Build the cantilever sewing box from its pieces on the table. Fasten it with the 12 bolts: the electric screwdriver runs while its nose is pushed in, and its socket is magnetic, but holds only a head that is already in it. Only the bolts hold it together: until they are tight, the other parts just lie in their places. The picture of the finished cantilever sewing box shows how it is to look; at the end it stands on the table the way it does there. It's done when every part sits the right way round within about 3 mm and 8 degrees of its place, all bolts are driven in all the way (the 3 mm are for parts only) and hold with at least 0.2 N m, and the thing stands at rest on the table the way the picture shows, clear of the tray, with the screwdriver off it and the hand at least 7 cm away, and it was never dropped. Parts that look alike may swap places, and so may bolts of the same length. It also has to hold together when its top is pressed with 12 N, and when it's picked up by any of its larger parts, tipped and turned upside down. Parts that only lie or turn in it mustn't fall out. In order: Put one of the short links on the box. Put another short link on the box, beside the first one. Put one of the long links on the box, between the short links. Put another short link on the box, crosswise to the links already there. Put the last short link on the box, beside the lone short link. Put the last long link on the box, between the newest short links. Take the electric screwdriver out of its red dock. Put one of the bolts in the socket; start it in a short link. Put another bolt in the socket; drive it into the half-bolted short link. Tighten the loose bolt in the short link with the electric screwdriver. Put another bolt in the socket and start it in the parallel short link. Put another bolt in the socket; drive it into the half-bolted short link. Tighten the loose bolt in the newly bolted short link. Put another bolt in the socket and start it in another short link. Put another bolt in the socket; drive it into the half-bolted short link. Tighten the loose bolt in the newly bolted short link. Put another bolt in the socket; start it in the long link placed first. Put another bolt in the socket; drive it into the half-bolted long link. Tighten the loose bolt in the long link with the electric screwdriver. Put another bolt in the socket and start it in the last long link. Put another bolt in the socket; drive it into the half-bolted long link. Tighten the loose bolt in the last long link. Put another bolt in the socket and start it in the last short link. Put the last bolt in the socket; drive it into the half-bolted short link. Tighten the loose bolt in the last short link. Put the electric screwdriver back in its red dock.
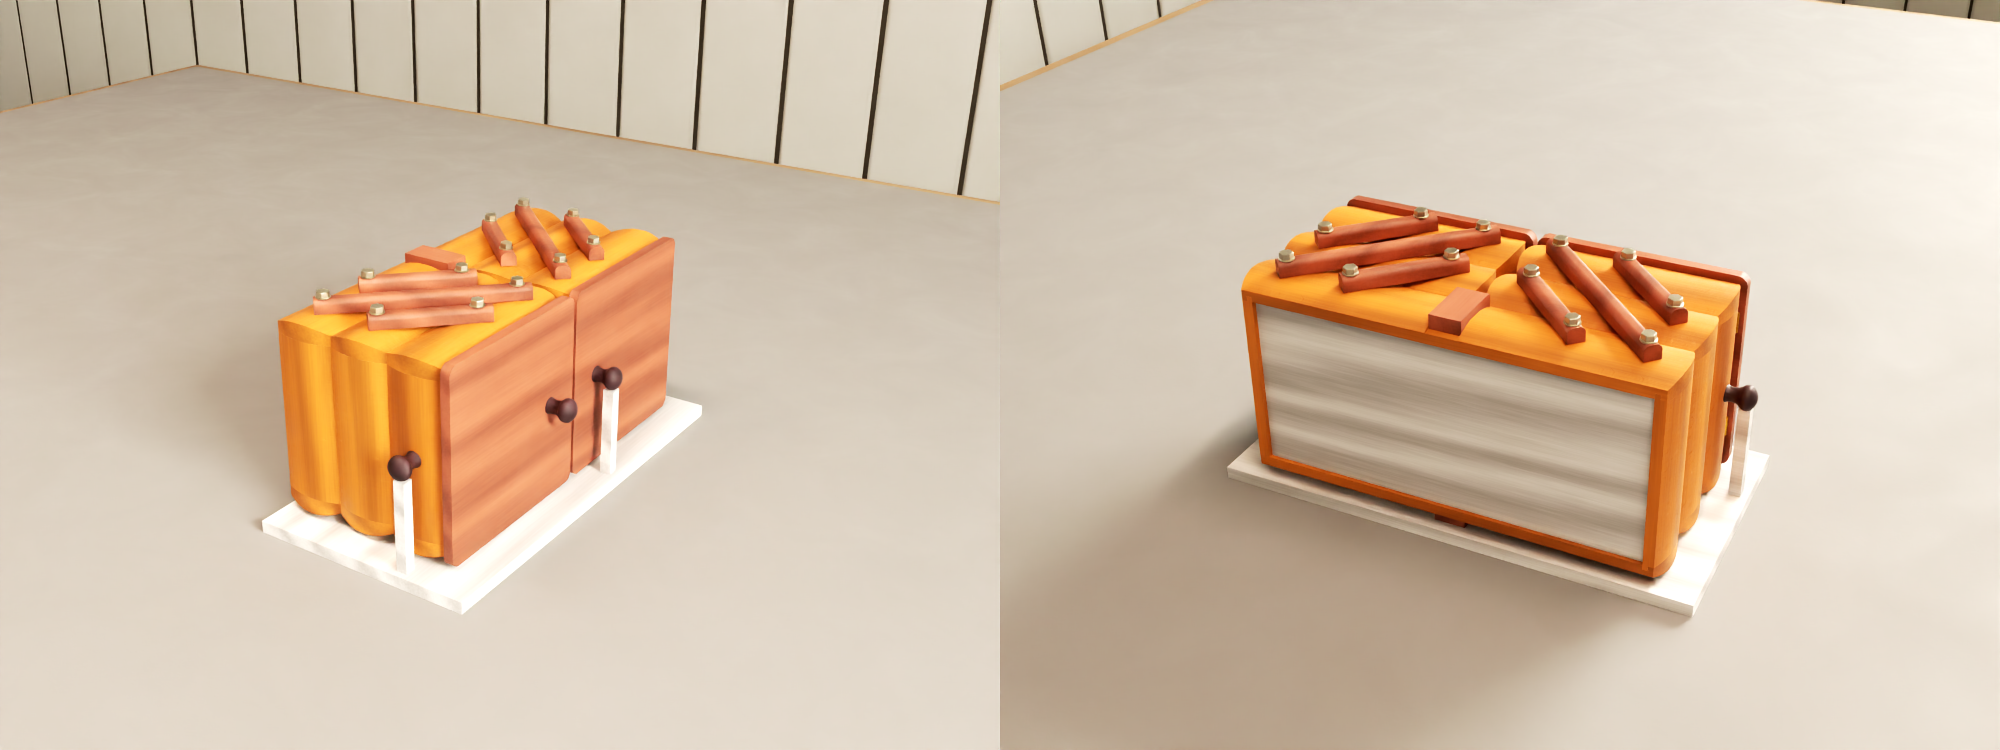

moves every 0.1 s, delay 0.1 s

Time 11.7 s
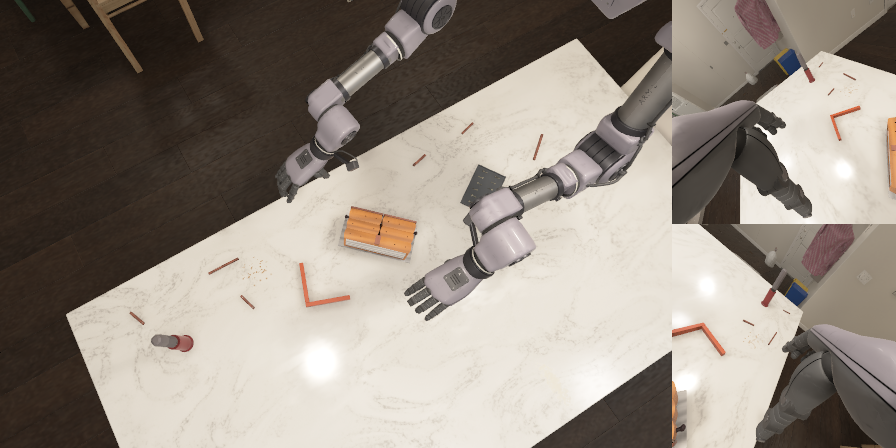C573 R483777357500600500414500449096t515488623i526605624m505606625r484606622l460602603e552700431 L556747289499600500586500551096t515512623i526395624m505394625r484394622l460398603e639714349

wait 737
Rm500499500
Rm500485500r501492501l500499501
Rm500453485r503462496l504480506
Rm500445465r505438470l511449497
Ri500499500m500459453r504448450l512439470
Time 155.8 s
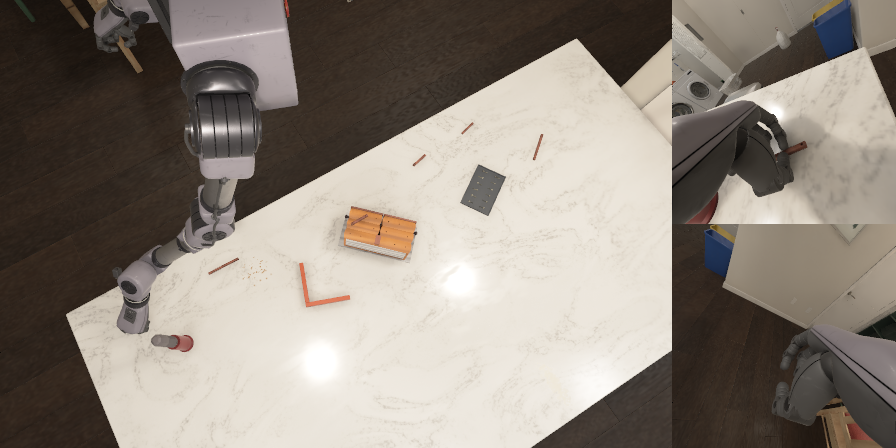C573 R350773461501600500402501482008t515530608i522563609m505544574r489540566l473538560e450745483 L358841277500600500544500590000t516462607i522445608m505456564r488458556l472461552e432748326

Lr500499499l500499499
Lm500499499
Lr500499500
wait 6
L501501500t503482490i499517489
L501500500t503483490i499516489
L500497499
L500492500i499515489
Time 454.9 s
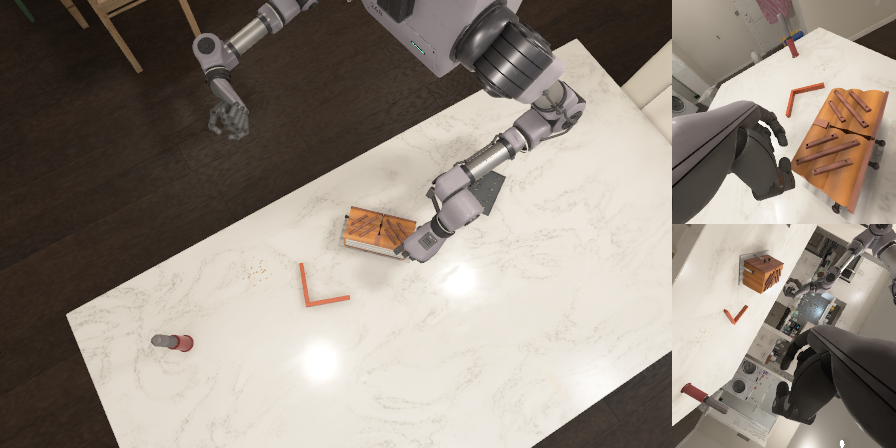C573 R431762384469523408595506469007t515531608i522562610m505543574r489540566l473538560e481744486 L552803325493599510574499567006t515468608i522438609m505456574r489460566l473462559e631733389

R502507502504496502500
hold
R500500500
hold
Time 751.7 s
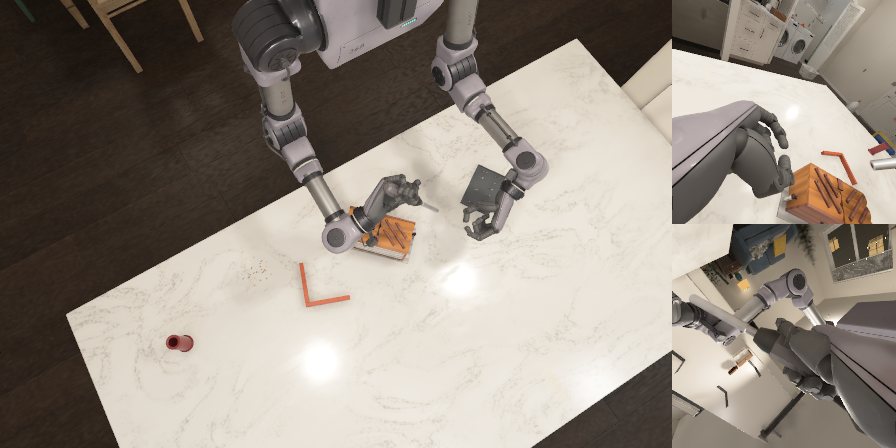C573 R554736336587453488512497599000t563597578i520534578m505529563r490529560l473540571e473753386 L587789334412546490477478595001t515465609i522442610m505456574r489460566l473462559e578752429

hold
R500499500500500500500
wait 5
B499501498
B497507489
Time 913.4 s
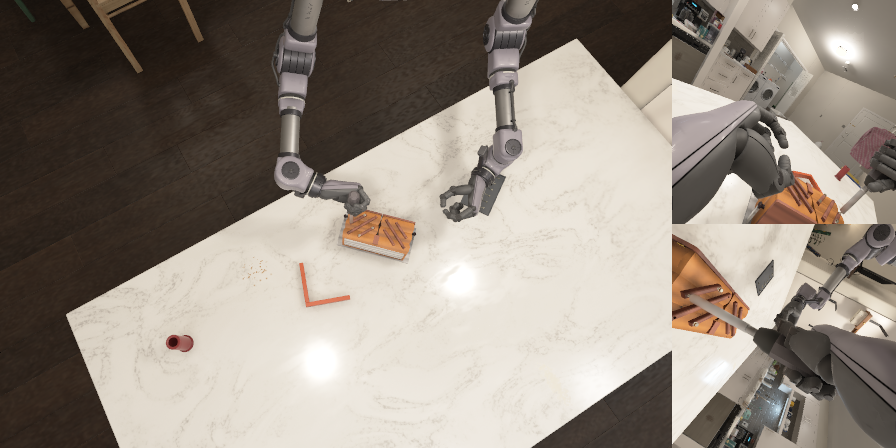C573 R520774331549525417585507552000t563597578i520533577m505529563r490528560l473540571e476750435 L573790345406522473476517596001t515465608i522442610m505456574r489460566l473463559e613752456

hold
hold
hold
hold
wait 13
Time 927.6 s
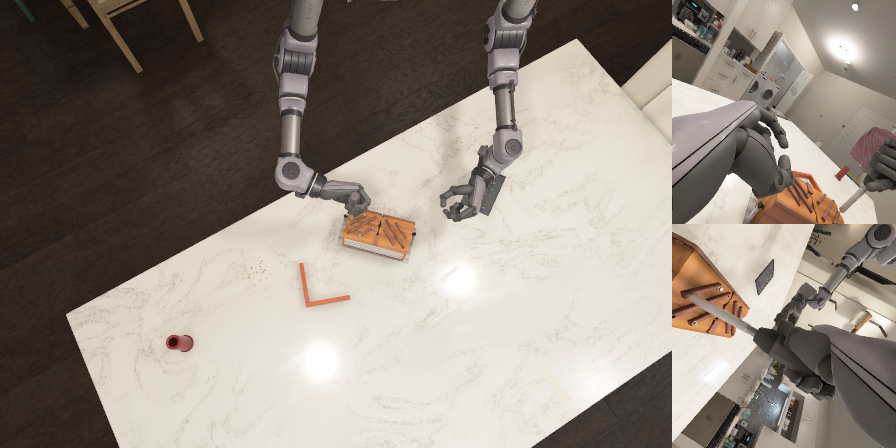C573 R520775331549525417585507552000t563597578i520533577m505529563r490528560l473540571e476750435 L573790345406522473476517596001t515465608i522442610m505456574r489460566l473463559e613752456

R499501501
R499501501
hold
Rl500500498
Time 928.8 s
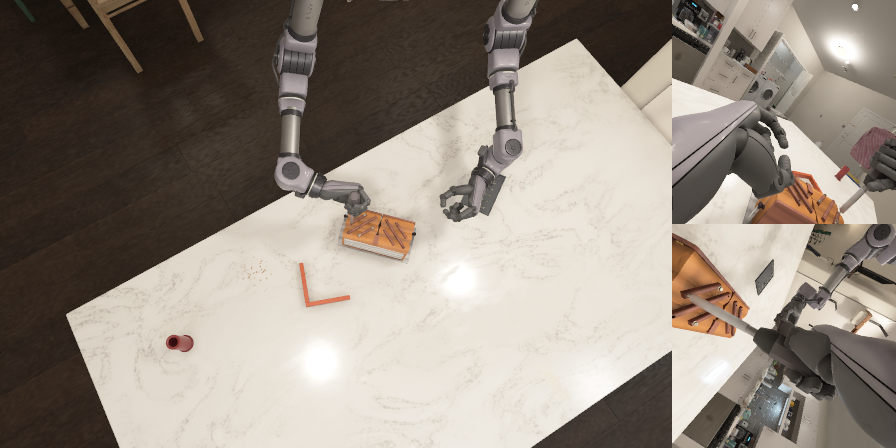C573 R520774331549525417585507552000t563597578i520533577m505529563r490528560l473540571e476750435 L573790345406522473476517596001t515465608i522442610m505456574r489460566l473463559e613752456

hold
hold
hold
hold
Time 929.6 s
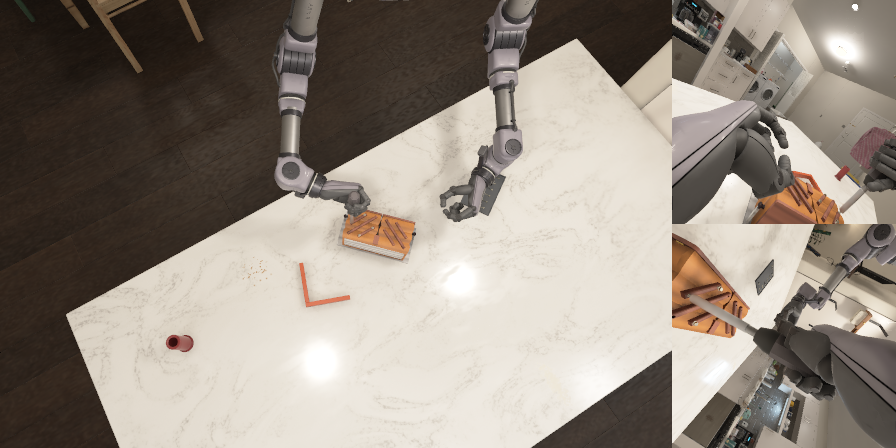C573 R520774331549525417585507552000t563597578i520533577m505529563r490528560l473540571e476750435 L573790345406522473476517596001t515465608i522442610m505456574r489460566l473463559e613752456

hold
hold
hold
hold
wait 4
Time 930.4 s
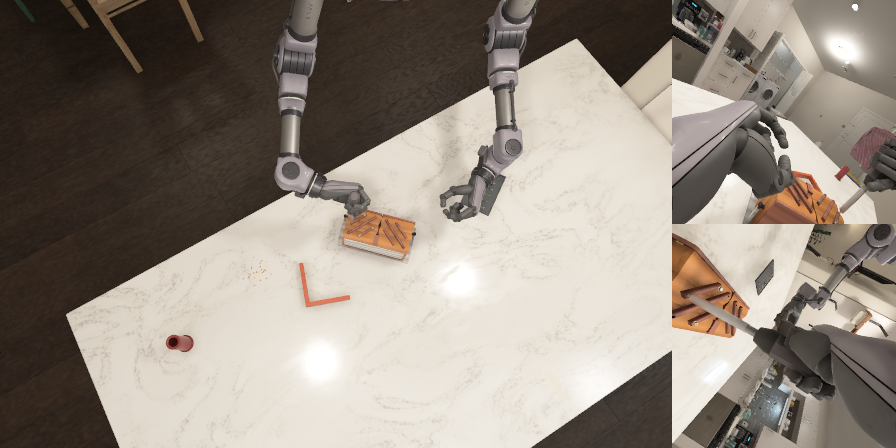C573 R520774331549525417585507552000t563597578i520533577m505529563r490528560l473540571e476750435 L573790345406522473476517596001t515465608i522442610m505456574r489460566l473463559e613752456

hold
hold
hold
hold
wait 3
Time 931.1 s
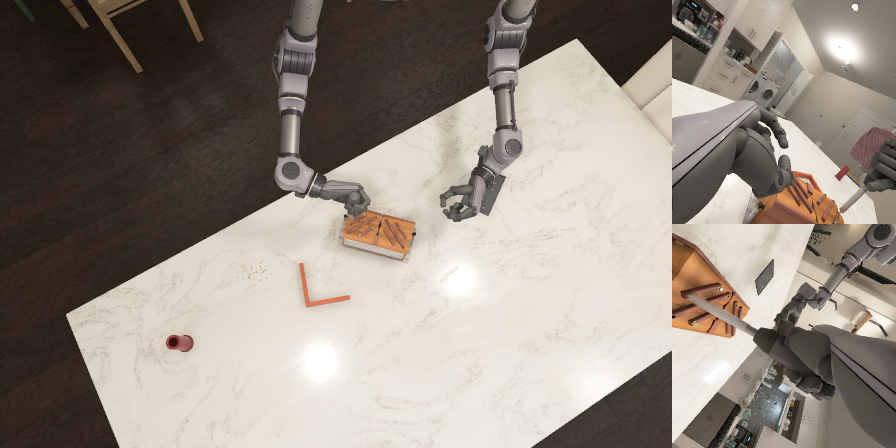C573 R520774331549525417585507552000t563597578i520533577m505529563r490528560l473540571e476750435 L573790345406522473476517596001t515465608i522442610m505456574r489460566l473463559e613752456

hold
hold
hold
hold
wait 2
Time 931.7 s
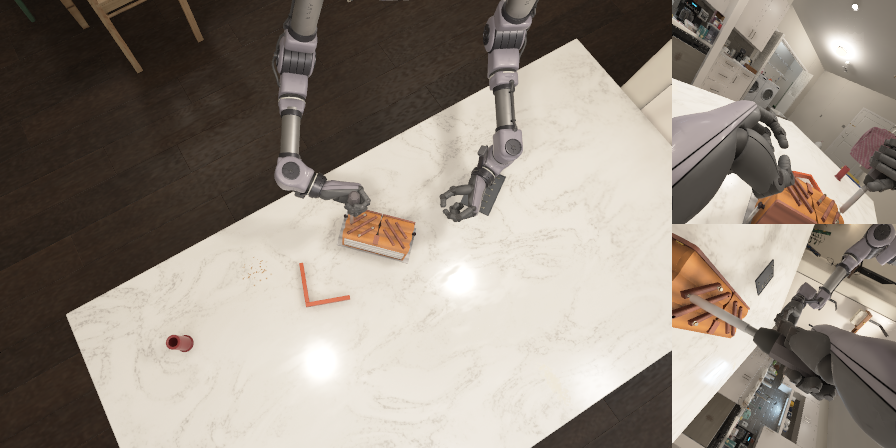C573 R520774331549525417585507552000t563597578i520533577m505529563r490528560l473540571e476750435 L573790345406522473476517596001t515465608i522442610m505456574r489460566l473463559e613752456

hold
hold
hold
hold
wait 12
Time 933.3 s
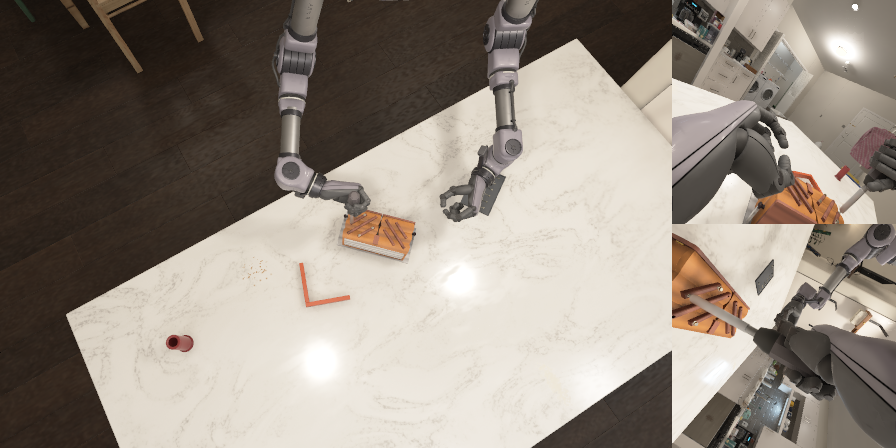C573 R520774331549525417585507552000t563597578i520533577m505529563r490528560l473540571e476750435 L573790345406522473476517596001t515465608i522442610m505456574r489460566l473463559e613752456

hold
hold
hold
hold
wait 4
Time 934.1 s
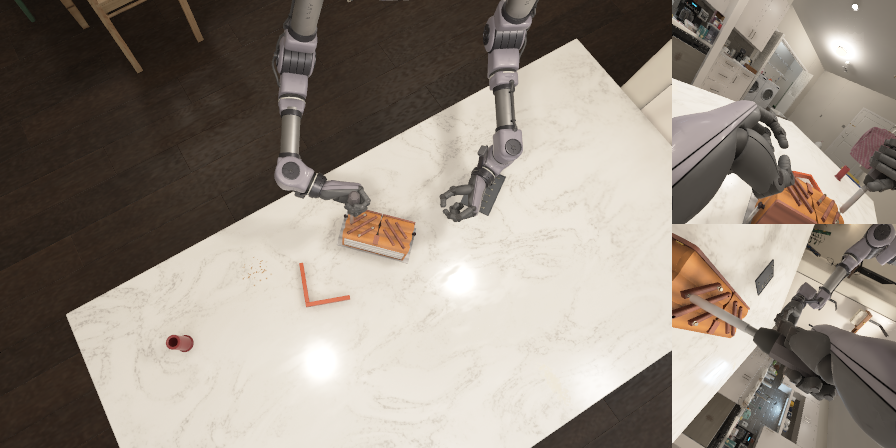C573 R520774331549525417585507552000t563597578i520533577m505529563r490528560l473540571e476750435 L573790345406522473476517596001t515465608i522442610m505456574r489460566l473463559e613752456

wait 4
R500499501
R500498501
R500496500
R500495500
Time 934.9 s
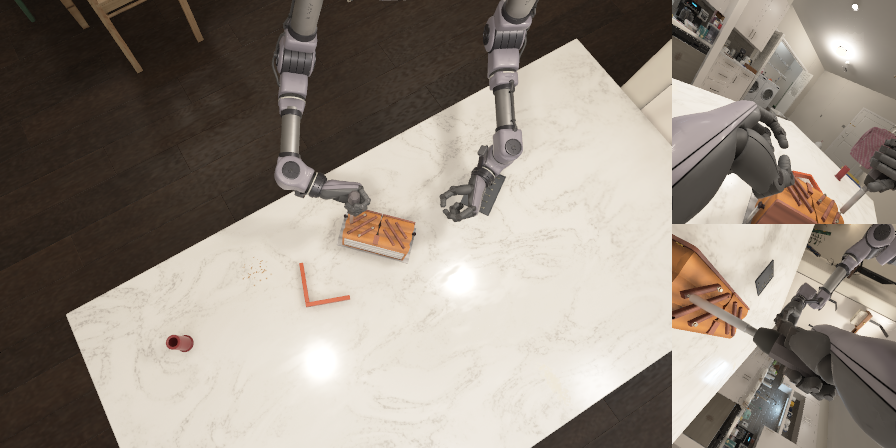C573 R520774331549525417585507552000t564597578i520533577m505529563r490528560l473540571e476750435 L573790346406522473476517596001t515465608i522442610m505456574r489460566l473463559e613752456

R500496500
hold
hold
hold
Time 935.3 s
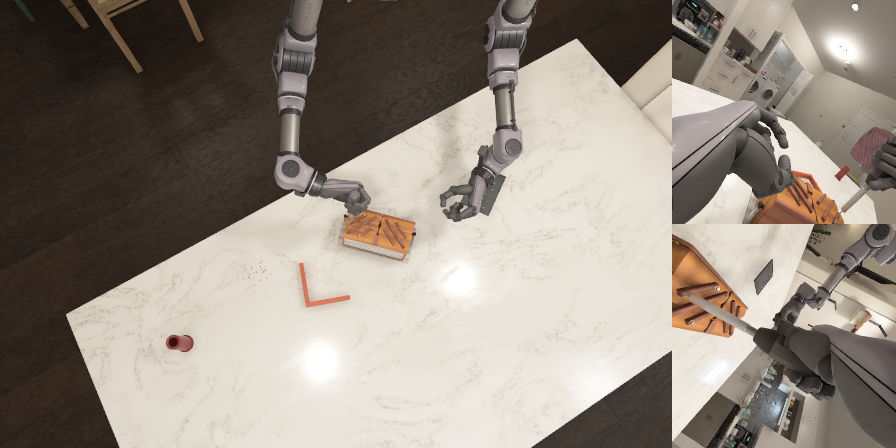C573 R520773331549525416585507552000t564597578i520533577m505529563r490528560l473540571e476750435 L573790345406522473476517596001t515465608i522442610m505456574r489460566l473463559e613752456

hold
hold
hold
hold
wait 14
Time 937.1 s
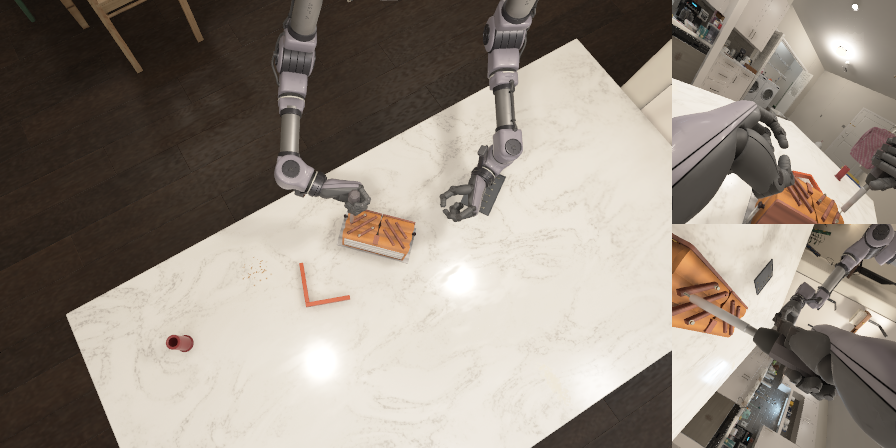C573 R520773331549525416585507552000t564597578i520533577m505529563r490528560l473540571e476750435 L573790345406522473476517596001t515465608i522442610m505456574r489460566l473463559e613752456

hold
hold
hold
hold
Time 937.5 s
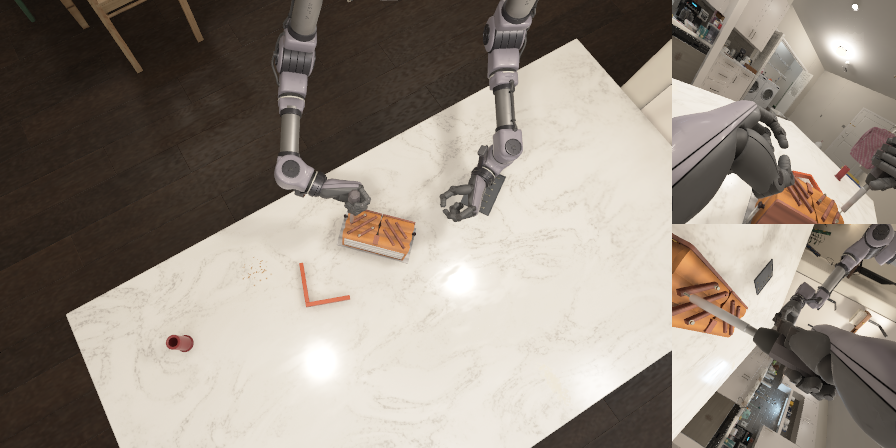C573 R520773331549525416585507552000t564597578i520533577m505529563r490528560l473540571e476750435 L573790345406522473476517596001t515465608i522442610m505456574r489460566l473463559e613752456

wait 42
R499502500
R499506500
R499507500
R500503500
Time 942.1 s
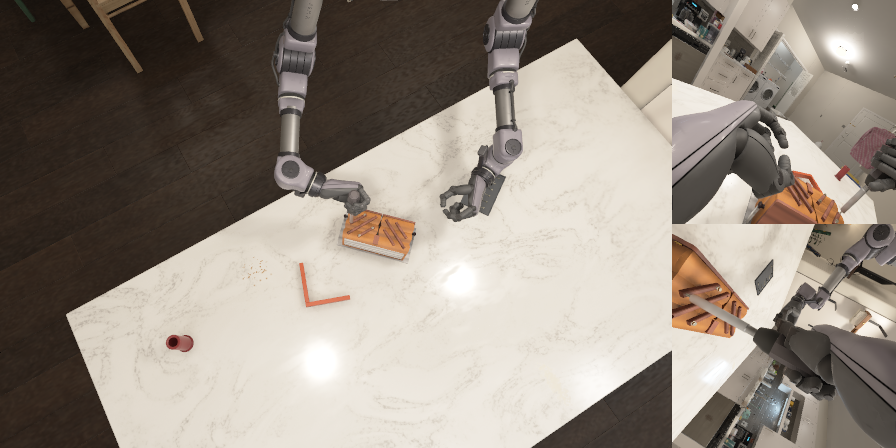C573 R520775331549524416585507552000t563597578i520533577m505529563r490528560l473540571e476750435 L573790345406522473476517596001t515465608i522442610m505456574r489460566l473463559e613752456

R500501500i500500495
R500500500
hold
hold
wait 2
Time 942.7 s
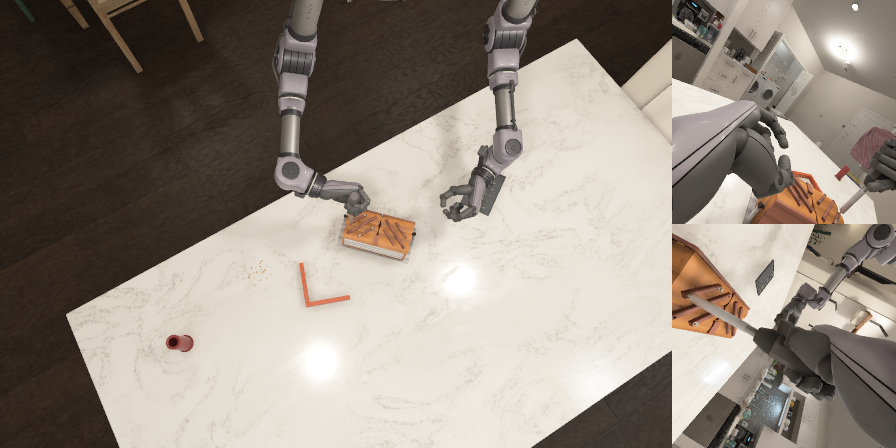C573 R520775331549525417585507552000t563597578i520533577m505529563r490528560l473540571e476750435 L573790345406522473476517596001t515465608i522442610m505456574r489460566l473463559e613752456

hold
hold
hold
hold
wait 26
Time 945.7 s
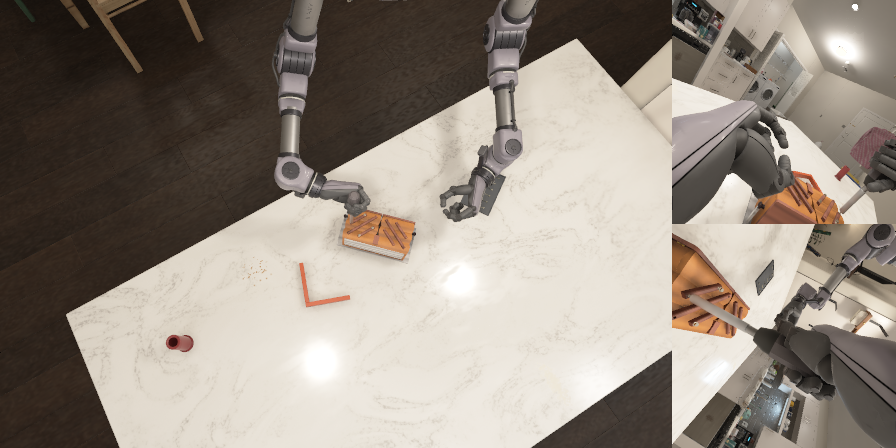C573 R520775331549525417585507552000t563597578i520533577m505529563r490528560l473540571e476750435 L573790345406522473476517596001t515465608i522442610m505456574r489460566l473463559e613752456

hold
hold
hold
hold
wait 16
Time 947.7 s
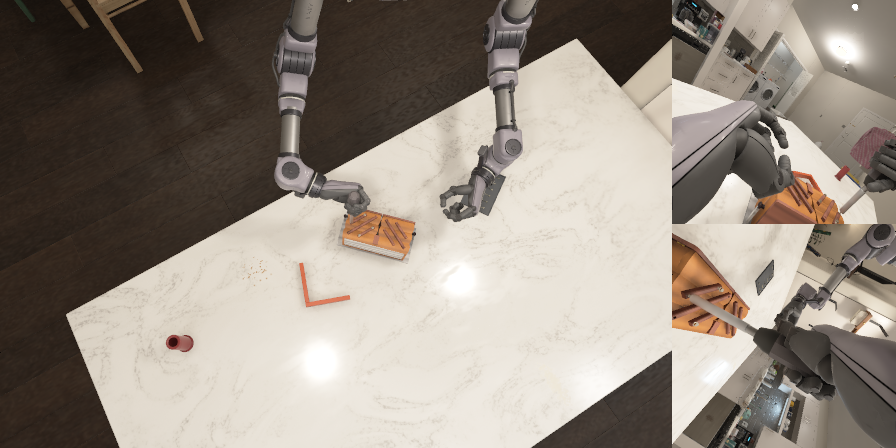C573 R520775331549525417585507552000t563597578i520533577m505529563r490528560l473540571e476750435 L573790345406522473476517596001t515465608i522442610m505456574r489460566l473463559e613752456

hold
hold
hold
hold
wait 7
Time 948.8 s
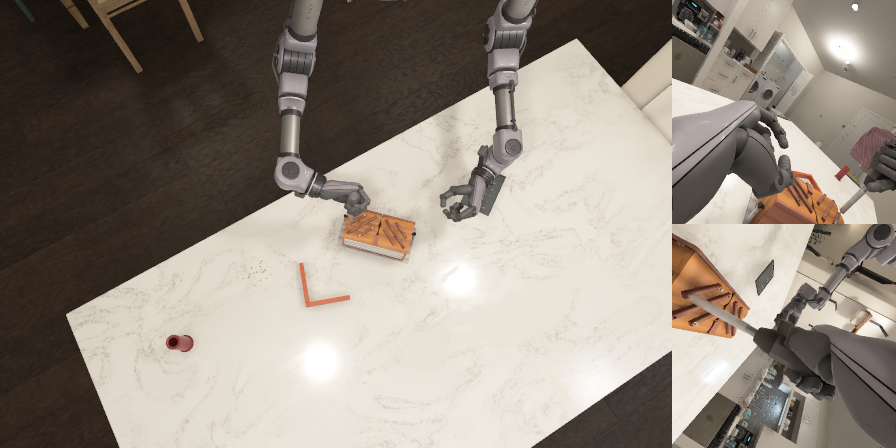C573 R520775331549525417585507552000t563597578i520533577m505529563r490528560l473540571e476750435 L573790345406522473476517596001t515465608i522442610m505456574r489460566l473463559e613752456

hold
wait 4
R500502501
hold
R500503501
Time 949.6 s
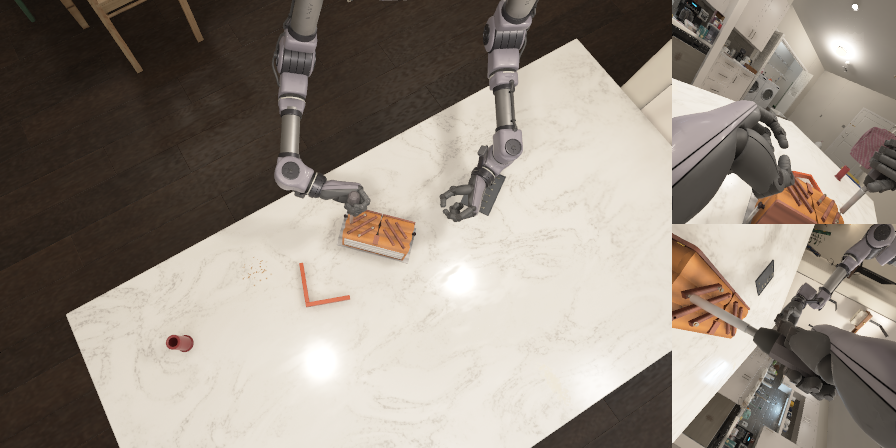C573 R520775331549525417585507552000t563597578i520533577m505529563r490528560l473540571e476750435 L573790345406522473476517596001t515465608i522442610m505456574r489460566l473463559e613752456

R499504500
hold
R500503501
hold
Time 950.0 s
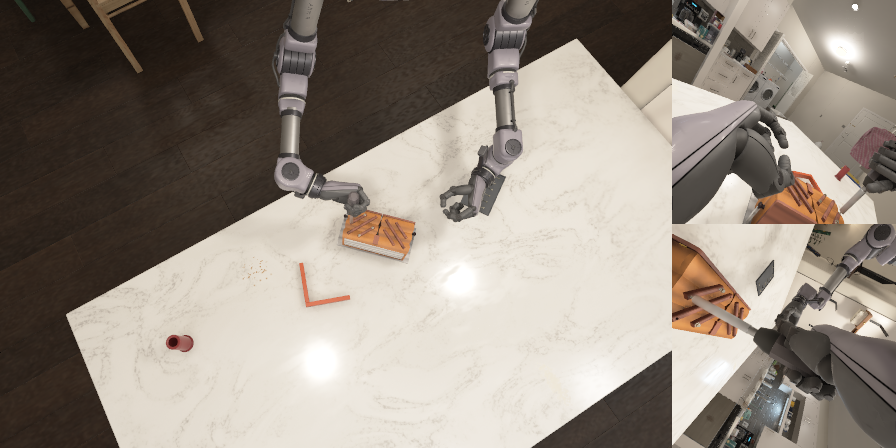C573 R520775331549525417585507552000t563597578i520533577m505529563r490528560l473540571e476750435 L573790345406522473476517596001t515465608i522442610m505456574r489460566l473463559e613752456

hold
hold
hold
R500503501
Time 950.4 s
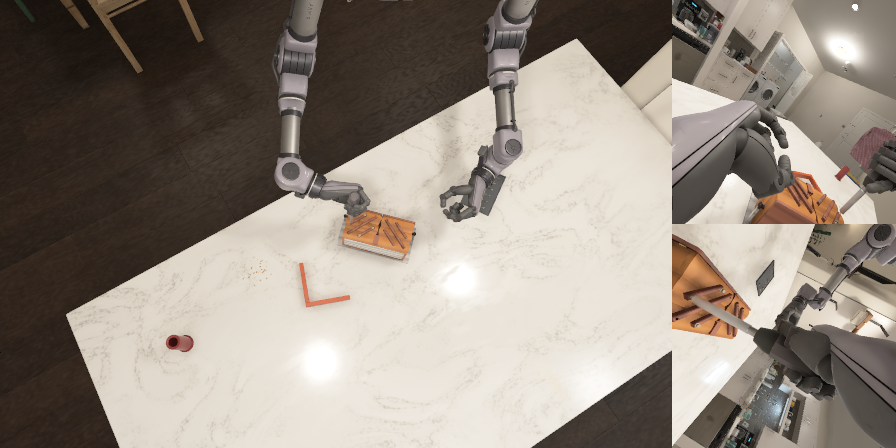C573 R520775331549525417585507552000t563597578i520533577m505529563r490528560l473540571e476750435 L573790345406522473476517596001t515465608i522442610m505456574r489460566l473463559e613752456

hold
R500503501
hold
R499503502
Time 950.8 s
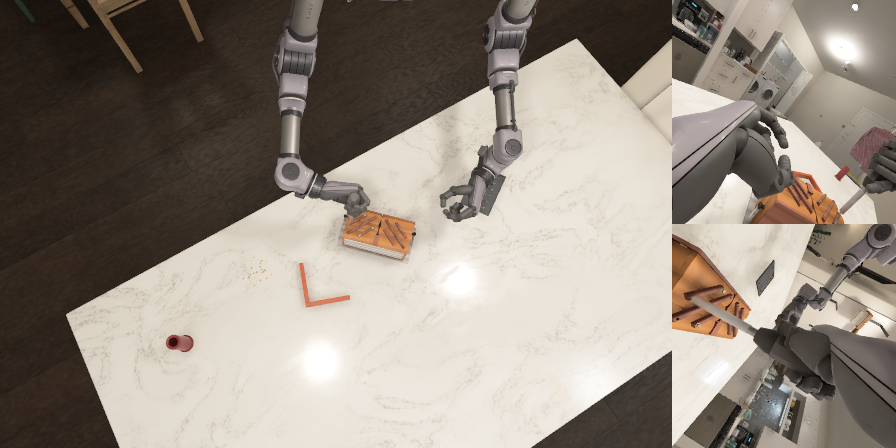C573 R520776331549525417585507552000t563597578i520533577m505529563r490528560l473540571e476750435 L573790345406522473476517596001t515465608i522442610m505456574r489460566l473463559e613752456

hold
R500504502
hold
hold
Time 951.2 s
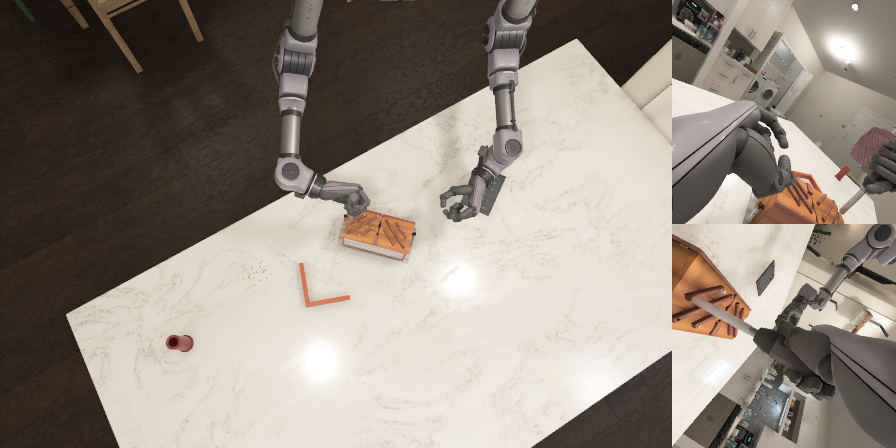C573 R520776331549525417585507552000t563597578i520533577m505529563r490528560l473540571e476750435 L573790345406522473476517596001t515465608i522442610m505456574r489460566l473463559e613752456

hold
hold
hold
R500503501
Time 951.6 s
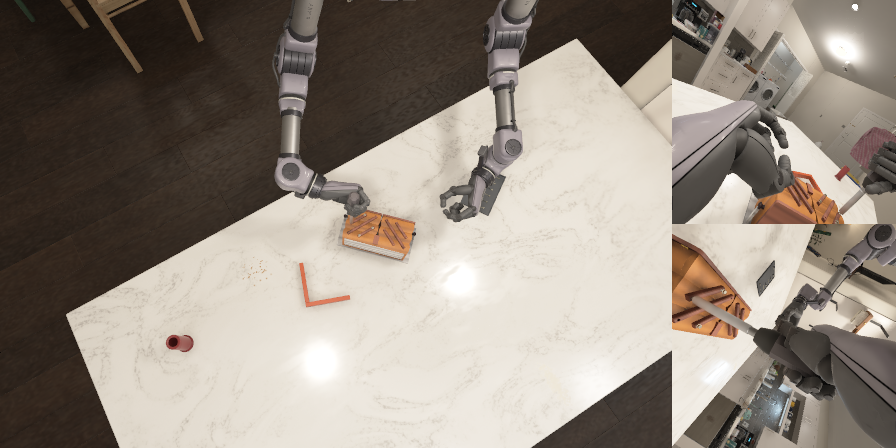C573 R520776331549525417585507552000t563597578i520533577m505529563r490528560l473540571e476750435 L573790345406522473476517596001t515465608i522442610m505456574r489460566l473463559e613752456

hold
hold
R500503501
R499503501
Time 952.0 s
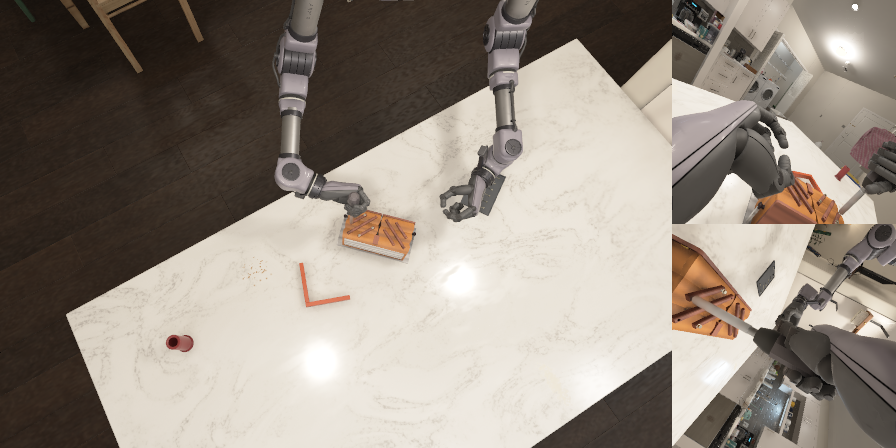C573 R520776331549525417585507552000t563597578i520533577m505529563r490528560l473540571e476750435 L573790345406522473476517596001t515465608i522442610m505456574r489460566l473463559e613752456

R499504501
hold
hold
hold
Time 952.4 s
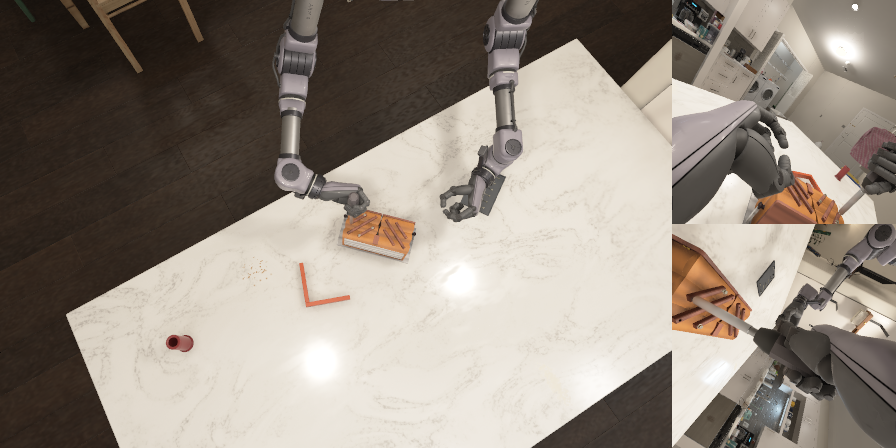C573 R520776331549525417585507552000t563597578i520533577m505529563r490528560l473540571e476750435 L573790345406522473476517596001t515465608i522442610m505456574r489460566l473463559e613752456

R500503501
R500504501
hold
hold
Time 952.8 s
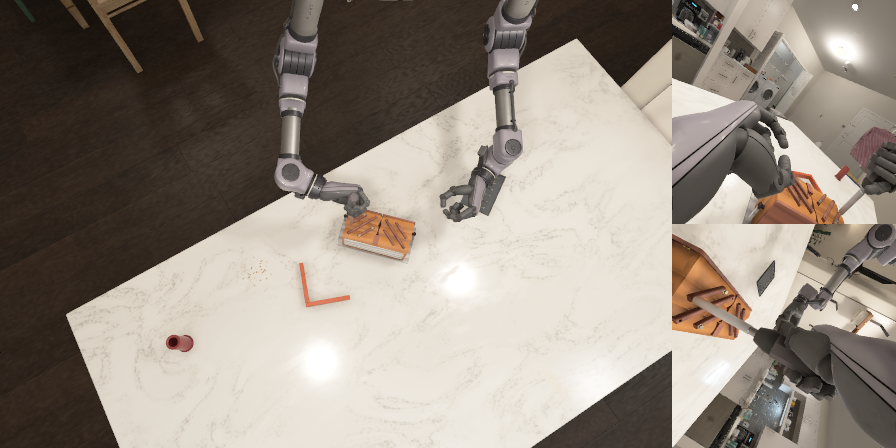C573 R520777331549525417585507552000t563597578i520533577m505529563r490528560l473540571e476750434 L573790345406522473476517596001t515465608i522442610m505456574r489460566l473463559e613752456

hold
hold
hold
hold
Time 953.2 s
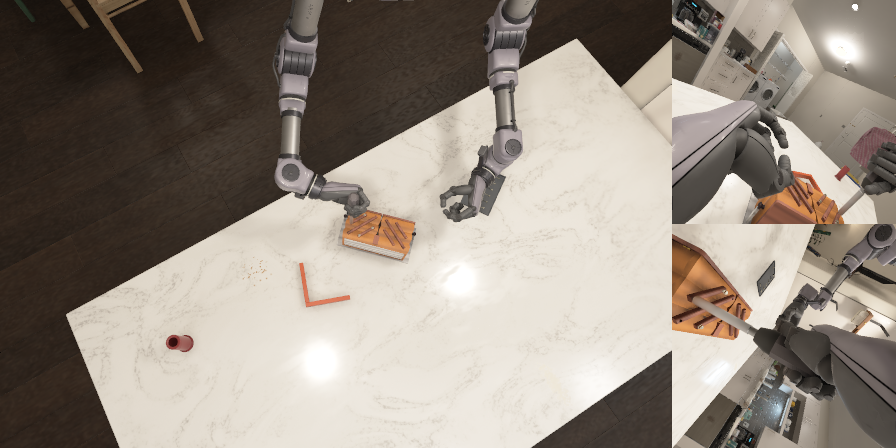C573 R520777331549525417585507552000t563597578i520533577m505529563r490528560l473540571e476750434 L573790345406522473476517596001t515465608i522442610m505456574r489460566l473463559e613752456

hold
hold
hold
hold
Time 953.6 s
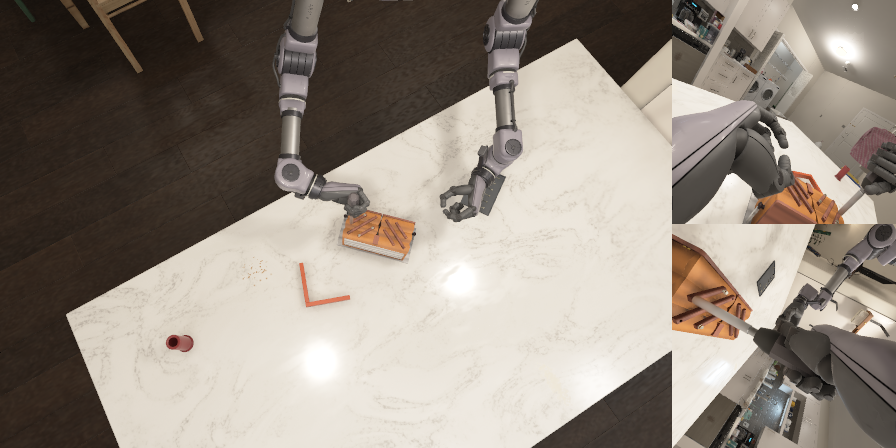C573 R520777331549525417585507552000t563597578i520533577m505529563r490528560l473540571e476750434 L573790345406522473476517596001t515465608i522442610m505456574r489460566l473463559e613752456

hold
hold
hold
hold
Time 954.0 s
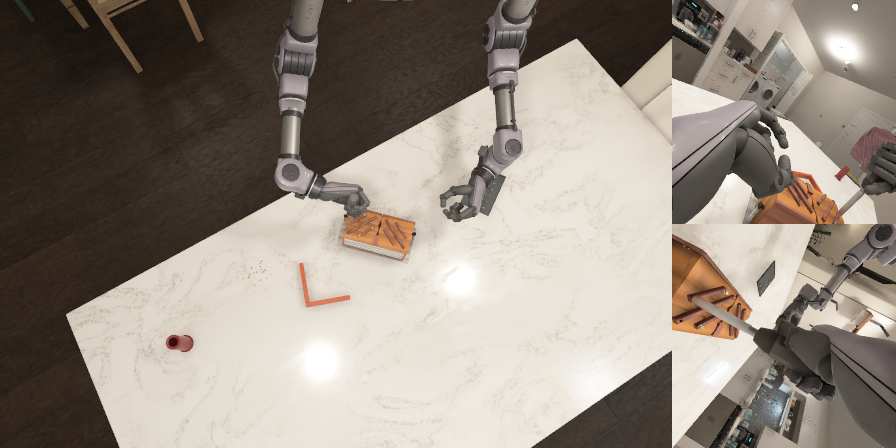C573 R520777331549525417585507552000t563597578i520533577m505529563r490529560l473540571e476750434 L573790345406522473476517596001t515465608i522442610m505456574r489460566l473463559e613752456

Rr500501496
hold
hold
hold
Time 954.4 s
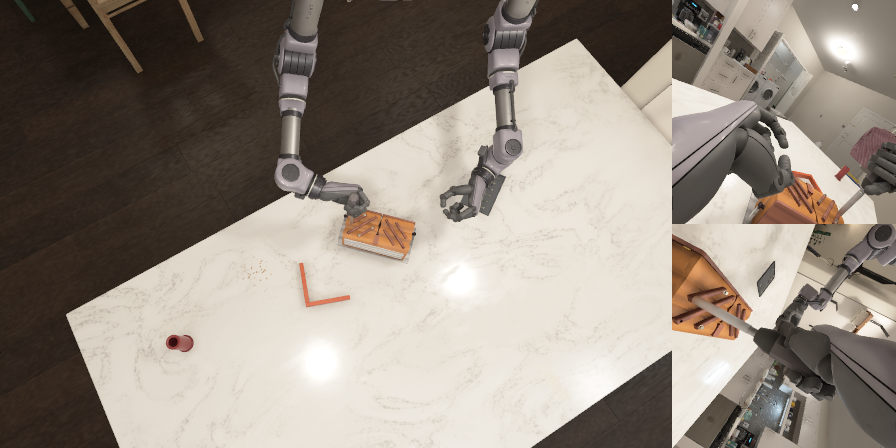C573 R520777331549526417585507552000t563597578i520533577m505529563r490528560l473540571e476750434 L573790345406522473476517596001t515465608i522442610m505456574r489460566l473463559e613752456

hold
hold
hold
hold
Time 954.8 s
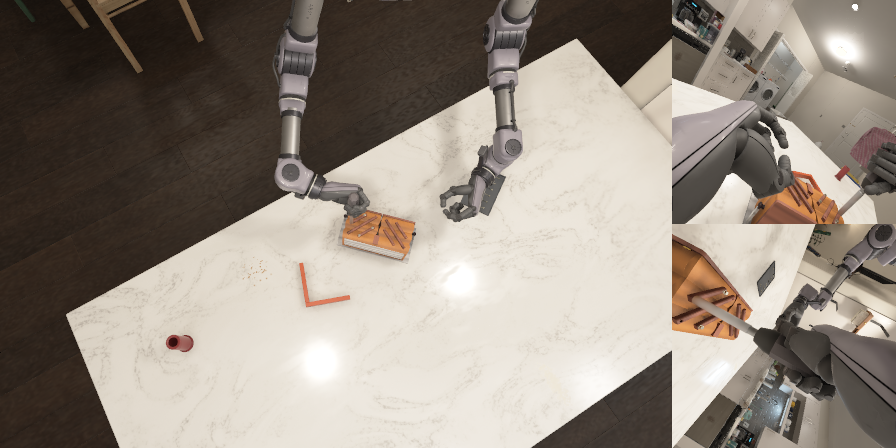C573 R520777331549525417585507552000t563597578i520533577m505529563r490528560l473540571e476750434 L573790345406522473476517596001t515465608i522442610m505456574r489460566l473463559e613752456

hold
hold
hold
hold
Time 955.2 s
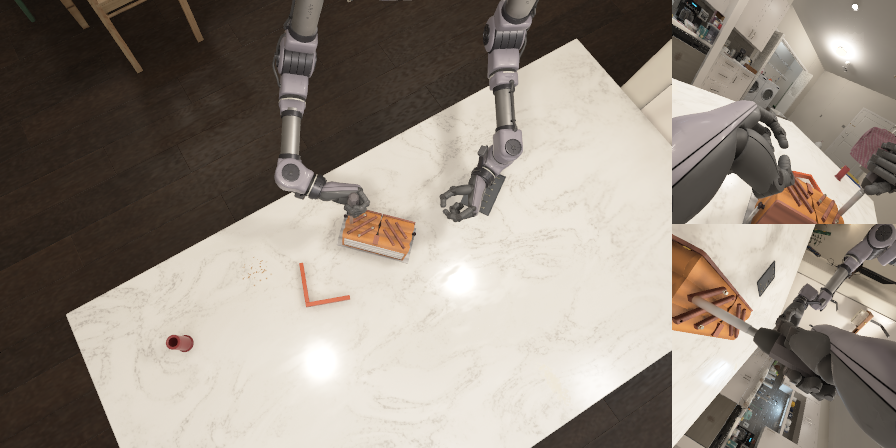C573 R520777331549525417585507552000t563597578i520533577m505529563r490528560l473540571e476750434 L573790345406522473476517596001t515465608i522442610m505456574r489460566l473463559e613752456

hold
hold
hold
hold
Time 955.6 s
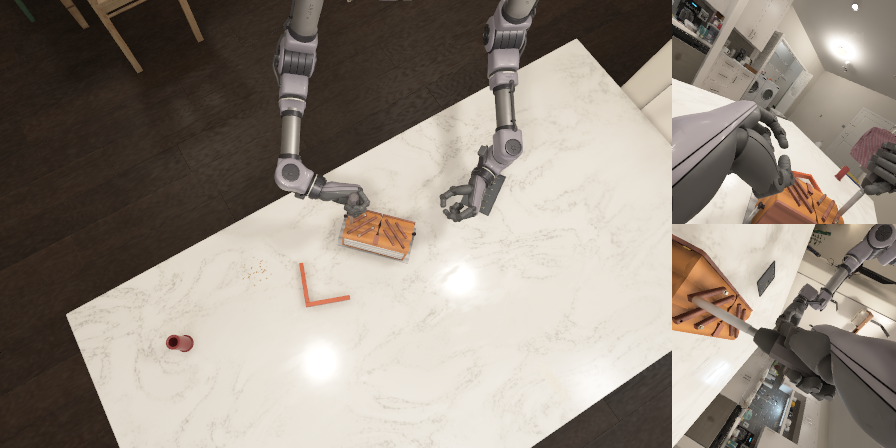C573 R520777331549525417585507552000t563597578i520533577m505529563r490528560l473540571e476750435 L573790345406522473476517596001t515465608i522442610m505456574r489460566l473463559e613752456

hold
hold
hold
hold
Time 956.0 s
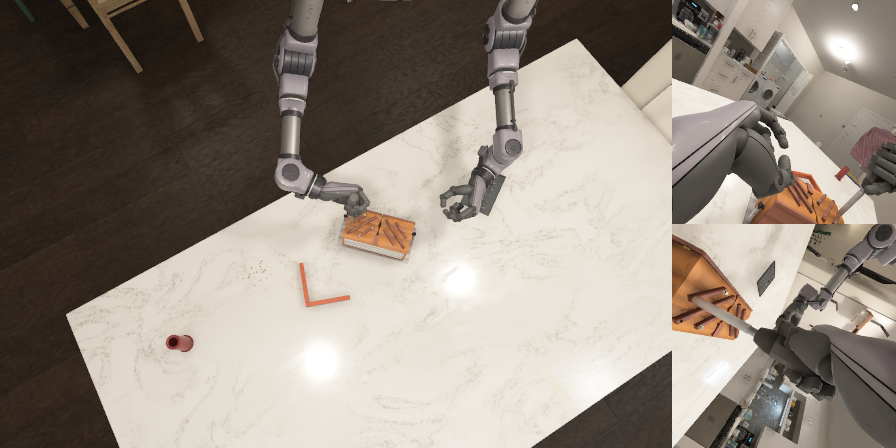C573 R520777331549525417585507552000t563597578i520533577m505529563r490528560l473540571e476750435 L573790345406522473476517596001t515465608i522442610m505456574r489460566l473463559e613752456

hold
hold
hold
hold
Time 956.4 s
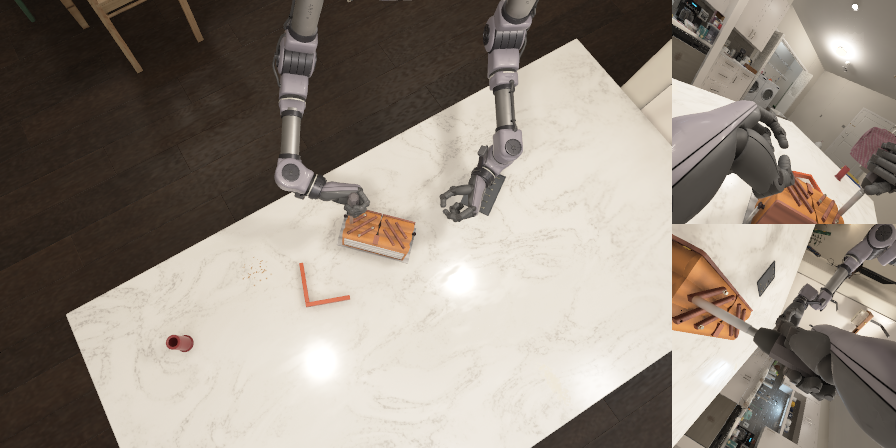C573 R520777331549525417585507552000t563597578i520533577m505529563r490528560l473540571e476750435 L573790345406522473476517596001t515465608i522442610m505456574r489460566l473463559e613752456

hold
hold
hold
hold
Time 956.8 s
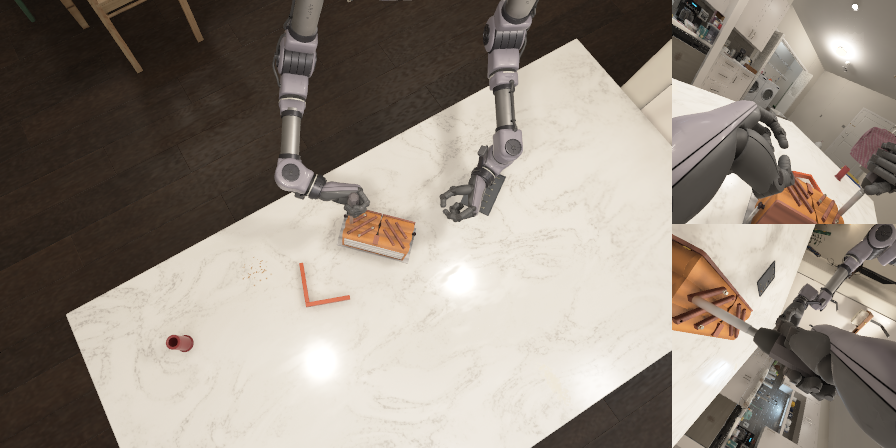C573 R520777331549525417585507552000t563597578i520533577m505529563r490528560l473540571e476750435 L573790345406522473476517596001t515465608i522442610m505456574r489460566l473463559e613752456

hold
hold
hold
hold
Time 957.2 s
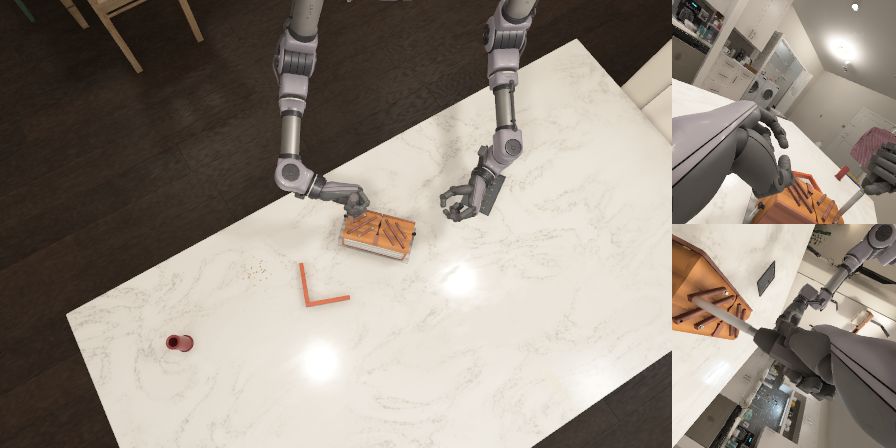C573 R520777331549525417585507552000t563597578i520533577m505529563r490528560l473540571e476750435 L573790345406522473476517596001t515465608i522442610m505456574r489460566l473463559e613752456

hold
hold
hold
hold
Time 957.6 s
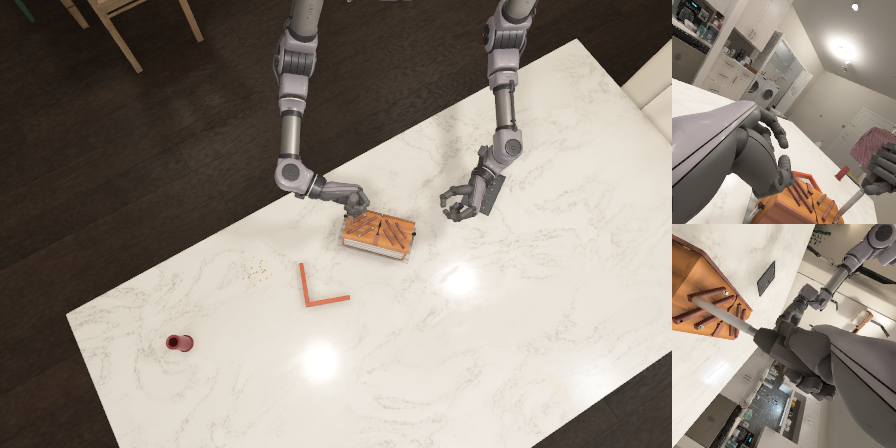C573 R520777331549525417585507552000t563597578i520533577m505529563r490528560l473540571e476750435 L573790345406522473476517596001t515465608i522442610m505456574r489460566l473463559e613752456

R500503501499499500500
R500503502499497500500
R501498502500496500500
R501487502500497500500
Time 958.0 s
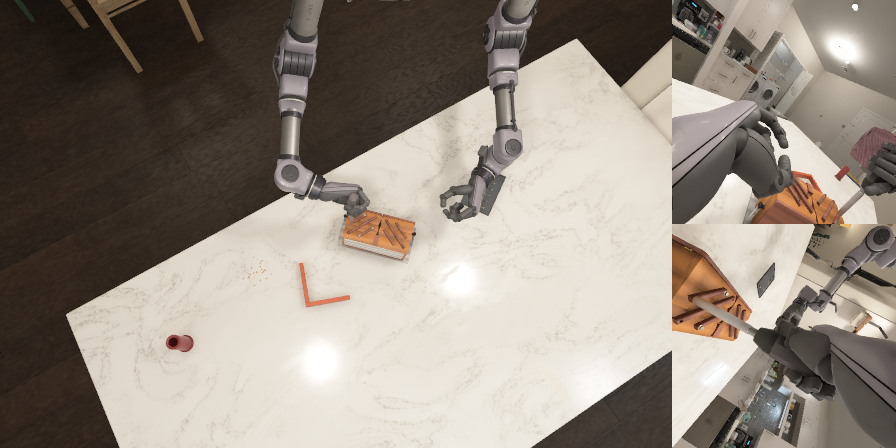C573 R520776331552526418583507555000t563597579i520533577m505529563r490528560l473540571e476750433 L573790345406522473476517596001t515465608i522442610m505456574r489460566l473463559e613752456

R501481502
R501484501
hold
hold
